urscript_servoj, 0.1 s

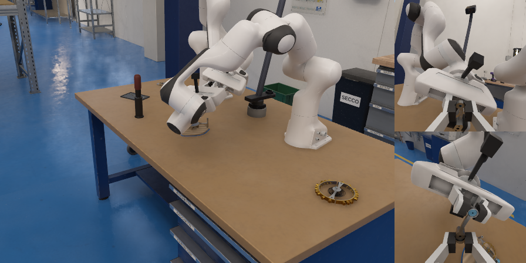R joints 32 9 33 135 -113 48 -56, 372 126 230, 85 30 -43, 43 -87 24, 12. L joints -11 44 25 108 44 131 47, 405 135 262, -85 -31 42, -27 95 15, 11. Camera 1313 1358 713, -52 -76 -40, -83 56 2
servoj([0.5618, 0.1573, 0.5773, 2.3627, -1.9679, 0.8303, -0.9775]) # right
rq_move(218) # right
servoj([-0.1870, 0.7601, 0.4292, 1.8814, 0.7689, 2.2917, 0.8168]) # left
rq_move(219) # left

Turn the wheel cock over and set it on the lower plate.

servoj([0.5623, 0.1574, 0.5776, 2.3632, -1.9670, 0.8317, -0.9770]) # right
rq_move(232) # right
rq_move(174) # left
